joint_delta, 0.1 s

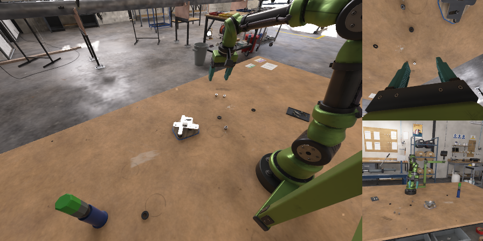R joints 1 12 -4 95 -26 73 8, 434 -57 238, 19 -11 -98, 51 86 0, 67. Camera 46 452 550, 57 -42 -70, -59 -80 0

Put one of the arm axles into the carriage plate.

R501546475513499398619493
